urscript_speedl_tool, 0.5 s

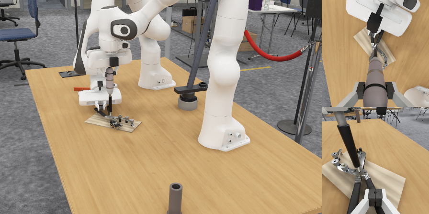R -254 713 1574, 19 37 -91, -98 1 -20, 1. L -204 523 1523, -1 100 1, 83 0 56, 32. Camera 1522, 1 41 91, 100 -4 0

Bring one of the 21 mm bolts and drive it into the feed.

speedl(in_tool([0.000, 0.000, 0.000, 0.00, 0.00, 0.00]), a=5) # right
rq_move(237) # right
speedl(in_tool([0.000, 0.000, 0.013, 0.00, 0.00, 0.00]), a=5) # left
rq_move(255) # left
